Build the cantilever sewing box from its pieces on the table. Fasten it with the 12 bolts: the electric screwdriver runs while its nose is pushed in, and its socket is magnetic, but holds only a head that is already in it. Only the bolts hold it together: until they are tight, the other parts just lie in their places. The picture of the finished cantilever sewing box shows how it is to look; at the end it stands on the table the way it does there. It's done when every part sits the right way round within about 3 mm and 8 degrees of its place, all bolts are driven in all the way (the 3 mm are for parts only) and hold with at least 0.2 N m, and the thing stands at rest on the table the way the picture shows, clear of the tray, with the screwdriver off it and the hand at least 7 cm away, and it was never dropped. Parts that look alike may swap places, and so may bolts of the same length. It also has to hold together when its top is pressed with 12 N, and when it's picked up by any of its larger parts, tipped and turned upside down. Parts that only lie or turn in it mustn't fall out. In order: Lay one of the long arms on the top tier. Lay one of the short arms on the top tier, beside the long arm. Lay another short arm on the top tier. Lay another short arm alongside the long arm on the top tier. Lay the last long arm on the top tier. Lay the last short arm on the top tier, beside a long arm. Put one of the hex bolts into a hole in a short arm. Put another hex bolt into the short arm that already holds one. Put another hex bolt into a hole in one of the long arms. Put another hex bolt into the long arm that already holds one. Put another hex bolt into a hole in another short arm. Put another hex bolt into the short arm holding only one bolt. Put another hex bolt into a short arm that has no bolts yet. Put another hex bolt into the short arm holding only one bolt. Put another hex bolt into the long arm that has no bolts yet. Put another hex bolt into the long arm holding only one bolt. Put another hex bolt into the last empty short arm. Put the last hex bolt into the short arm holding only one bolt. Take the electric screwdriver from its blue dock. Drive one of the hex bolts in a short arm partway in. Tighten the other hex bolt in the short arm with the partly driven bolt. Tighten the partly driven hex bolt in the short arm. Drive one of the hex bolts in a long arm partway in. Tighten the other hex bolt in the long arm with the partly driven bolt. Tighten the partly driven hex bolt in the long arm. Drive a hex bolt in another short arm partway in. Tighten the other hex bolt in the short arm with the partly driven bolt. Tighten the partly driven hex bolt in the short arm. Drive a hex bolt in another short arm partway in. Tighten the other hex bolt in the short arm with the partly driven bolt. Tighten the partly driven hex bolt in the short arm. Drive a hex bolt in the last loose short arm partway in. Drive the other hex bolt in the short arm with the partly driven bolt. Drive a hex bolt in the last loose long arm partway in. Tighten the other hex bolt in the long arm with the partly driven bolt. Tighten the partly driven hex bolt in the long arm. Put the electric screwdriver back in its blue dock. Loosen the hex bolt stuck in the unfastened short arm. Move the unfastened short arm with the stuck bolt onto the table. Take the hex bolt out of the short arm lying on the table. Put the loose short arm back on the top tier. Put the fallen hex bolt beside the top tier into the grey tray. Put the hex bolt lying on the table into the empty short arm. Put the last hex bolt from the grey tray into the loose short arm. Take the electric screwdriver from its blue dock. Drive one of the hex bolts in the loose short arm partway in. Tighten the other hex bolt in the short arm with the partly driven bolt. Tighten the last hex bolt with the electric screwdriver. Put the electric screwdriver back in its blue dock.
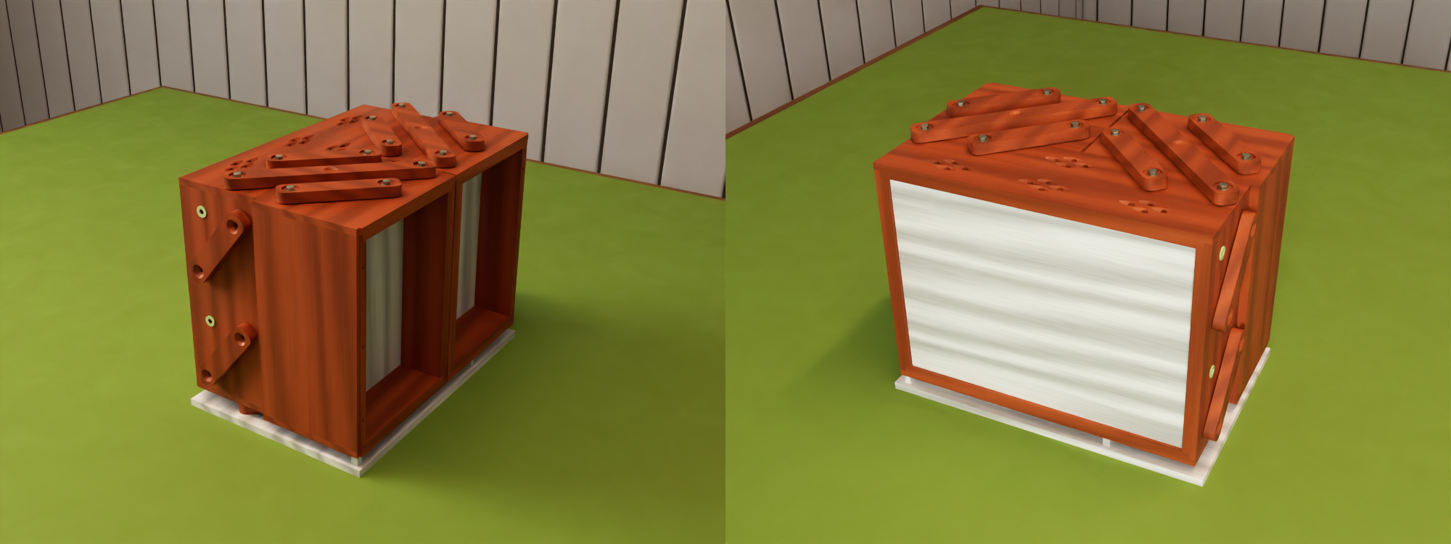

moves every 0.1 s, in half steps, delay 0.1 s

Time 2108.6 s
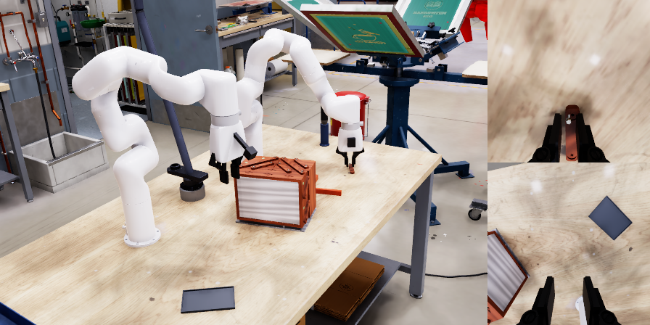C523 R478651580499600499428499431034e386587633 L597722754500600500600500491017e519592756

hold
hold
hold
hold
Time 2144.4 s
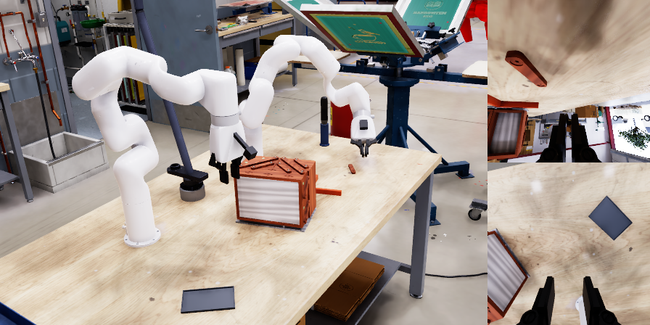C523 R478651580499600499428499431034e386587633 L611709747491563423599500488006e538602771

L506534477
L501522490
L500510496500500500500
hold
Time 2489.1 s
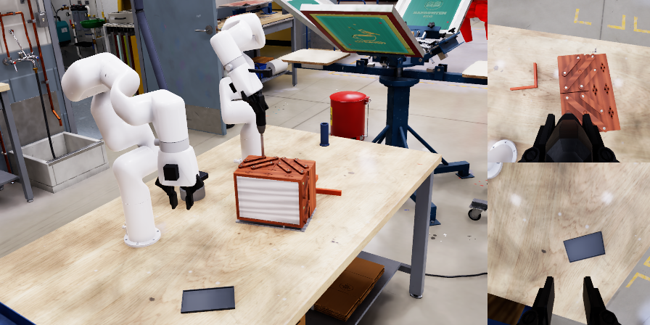C523 R447658557501600500598499479034e378589639 L504632677545586478455501411032e487594796

L500496500
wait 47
L500494500
L500484500
L498472500
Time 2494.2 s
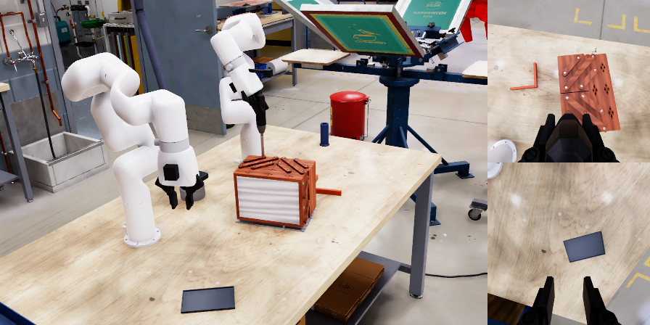C523 R447658557501600500598499479034e378589639 L504632677545586478455501411032e487594796

L494464503
L486458505
L471440513
L456428522
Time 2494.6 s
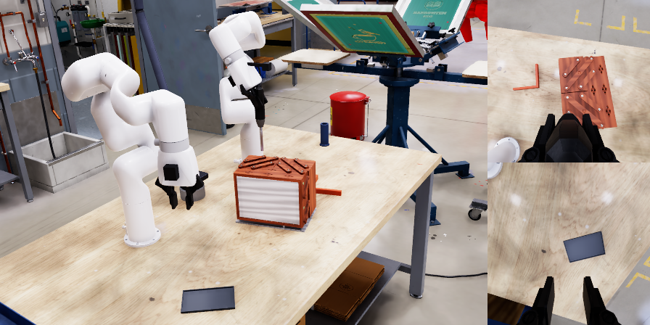C523 R447658557501600500598499479034e378589639 L503625677545586478455501411032e487593795

L454434523
L464454520
L481478510
hold
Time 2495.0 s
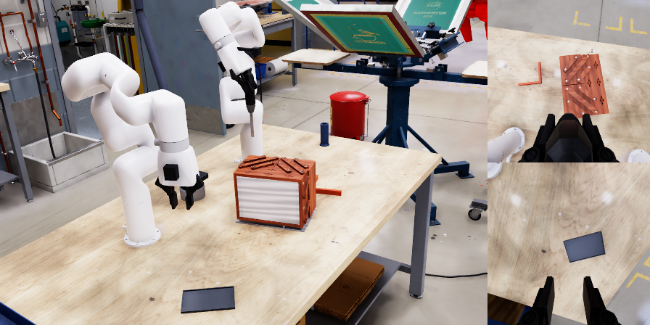C523 R447658557501600500598499479034e378589639 L495613681545586478455501411032e486593794

L500498500
hold
hold
hold
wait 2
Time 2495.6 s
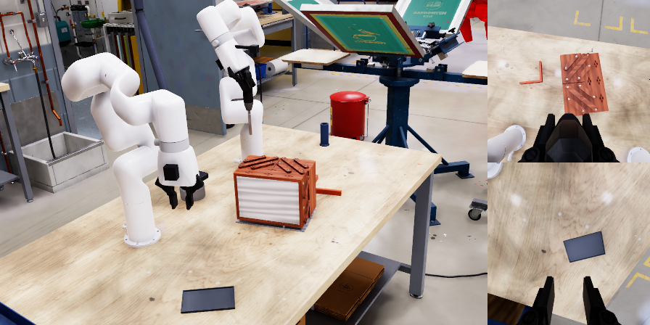C523 R447658557501600500598499479034e378589639 L494612682545586478455501411032e486593794

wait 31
L500496500
L500490500
L502486502
L509486511500496500500
L522488524500490500500
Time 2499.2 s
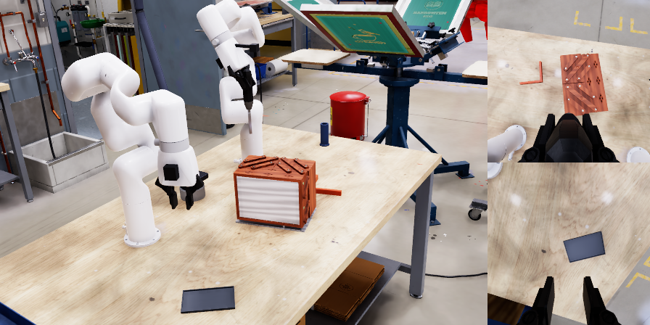C523 R447658557501600500598499479034e378589639 L494611682545586478455501411032e486593794

L545492546498480500500
L563502566500474500500
L574510579500468500500
L572514581500468500500
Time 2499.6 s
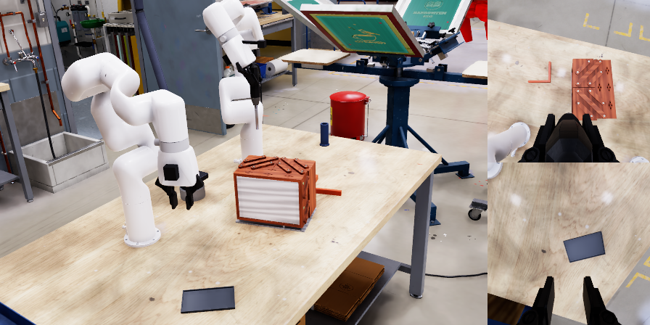C523 R447658557501600500598499479034e378589639 L502610691548586483466501406032e485595799

L578516585500466500500
L576518583500468500500
L576520583502466500500
L574518581502468500500
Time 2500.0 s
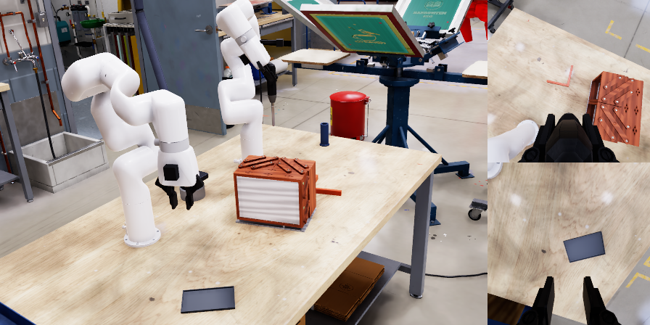C523 R447658557501600500598499479034e378589639 L518614707550586495488501401032e482601808

L574516579502468500500
L572516581500468498500
L568518584500466498500
L567520586500466500500
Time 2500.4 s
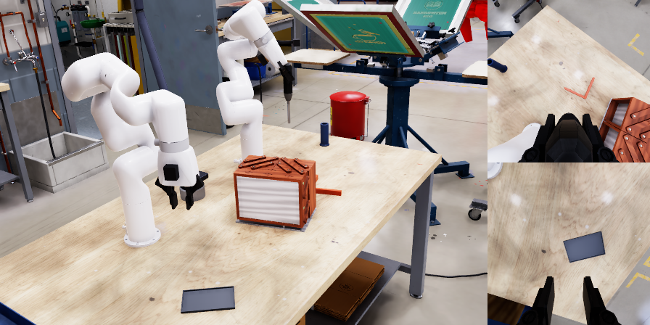C523 R447658557501600500598499479034e378589639 L533618724550586507512501401032e478606813

L565520590500466500500
L565520594500464500500
L559518591500466498500
L557520595502464500500
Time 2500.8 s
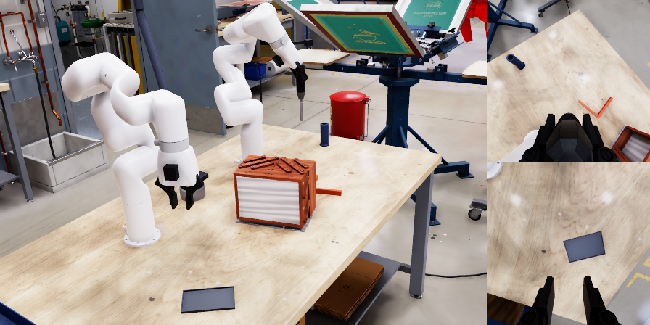C523 R447658557501600500598499479034e378589639 L547622742547586518535501406032e473611816

L551518596500466500500
L550520598500464500500
L546518598500464498500
L544520600502464498500
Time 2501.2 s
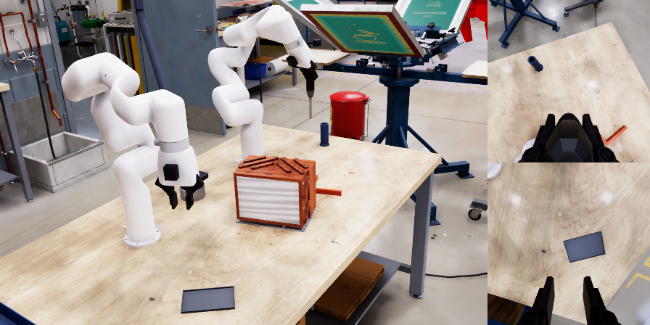C523 R447658557501600500598499479034e378589639 L558627762540587529558501418032e467613816

L540518603502462498500
L538520605502462500500
L536520605500464500500e495490488
L534520607500464498500
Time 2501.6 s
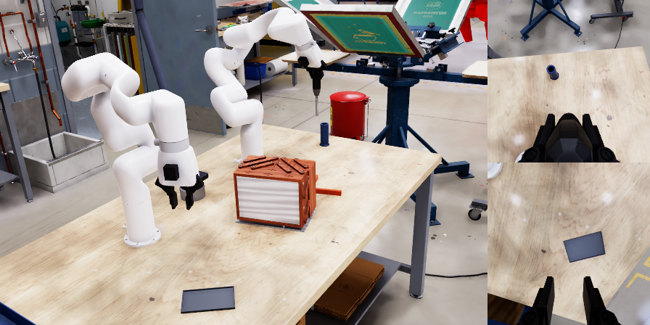C523 R447658557501600500598499479034e378589639 L567631783531586540577501436032e463613813

L532522603500464498500
L532526601502464500500
L532532605502462500500e517476484
L530534600502466500500
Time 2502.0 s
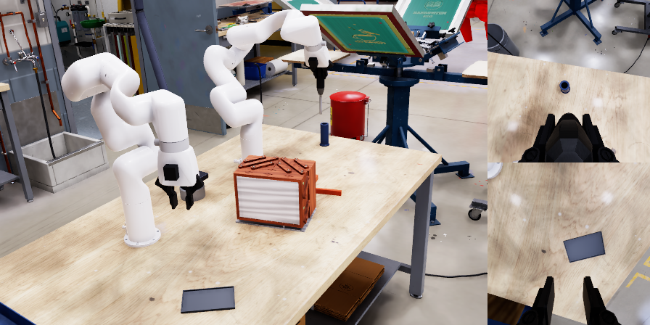C523 R447658557501600500598499479034e378589639 L574637805520587546591501458032e464610810

L529542590500468498500
L525544570500474498500
L514542543
L508532515502496500500
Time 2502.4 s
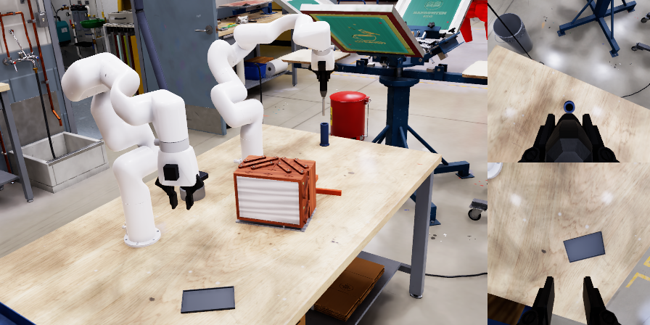C523 R447658557501600500598499479034e378589639 L579646824509587549598501481032e468605808

L502516500
L502504496
L502494498500500498500
hold
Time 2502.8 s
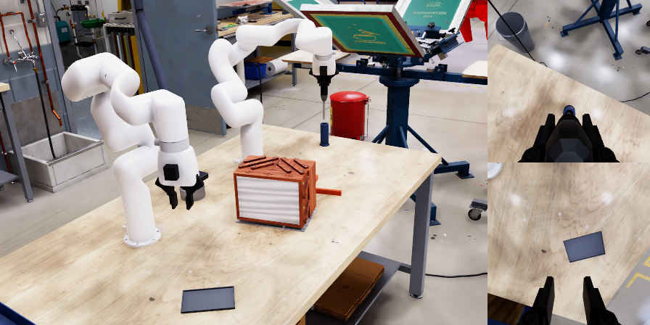C523 R447658557501600500598499479034e378589639 L580650826508586550598501483032e469605808

hold
hold
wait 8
L500500500
L500514500
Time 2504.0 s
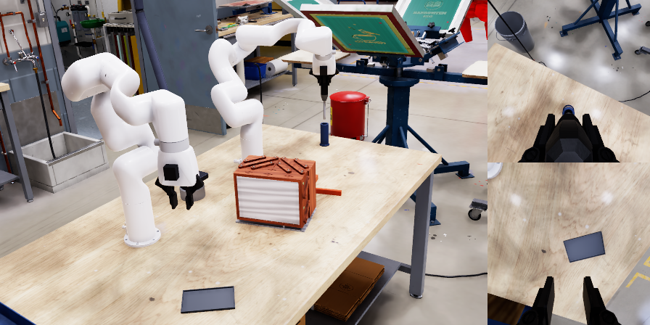C523 R447658557501600500598499479034e378589639 L580650826508586550598501483032e469605808

L498534500
L498548500
L500550500
L500552498
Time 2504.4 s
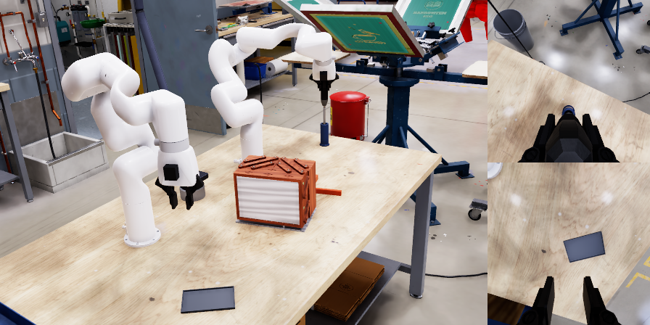C523 R447658557501600500598499479034e378589639 L580657826508586550599501483032e468605808

L500552498
L500550500
L500548500
L498544498
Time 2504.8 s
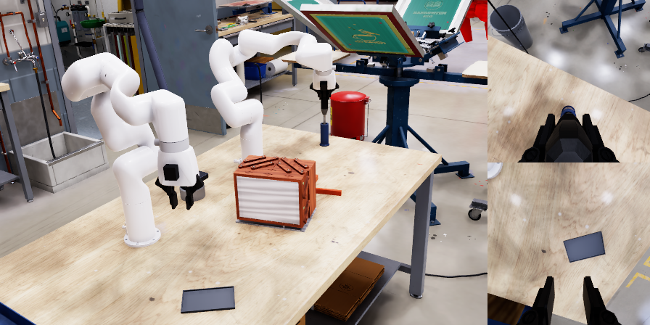C523 R447658557501600500598499479034e378589639 L580668826508586550599501483032e469605808

L500536498
L500526500
L500522500
L500514498
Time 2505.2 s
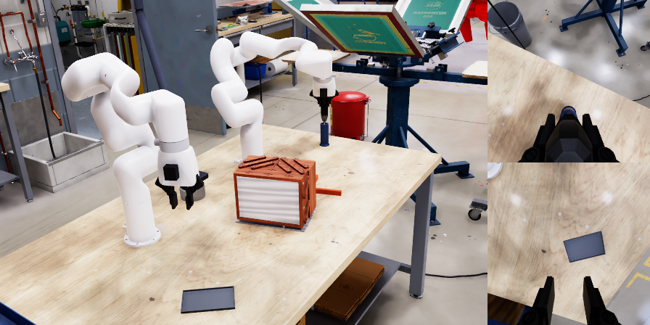C523 R447658557501600500598499479034e378589639 L580676826508586550599501483032e470605808

hold
L500498500
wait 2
Le506454433
L500498500
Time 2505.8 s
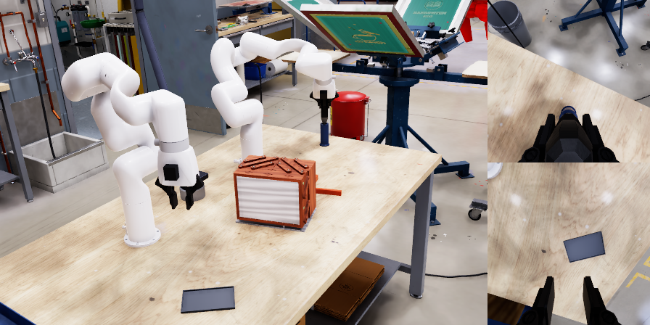C523 R447658557501600500598499479034e378589639 L580677826508586550598501483032e470605808

L502502498
L496508504
L500508500
L500508500
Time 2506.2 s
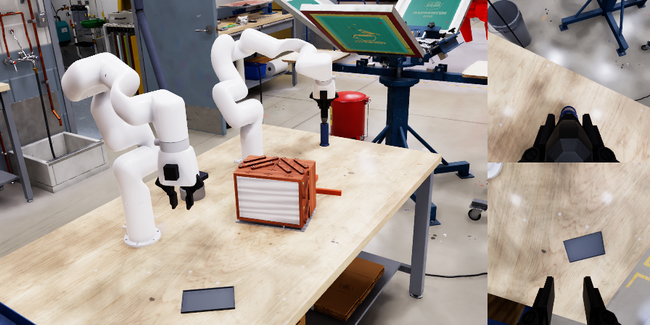C523 R447658557501600500598499479034e378589639 L580678826508586550599501483032e471599800

L500508500
L500508500
L500506500
L500506500
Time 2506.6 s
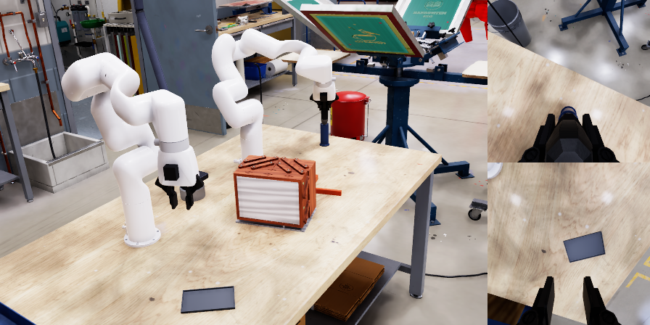C523 R447658557501600500598499479034e378589639 L580680826508586550598501483032e472599800

L500508500
L500508500
L500498500500500500500
hold
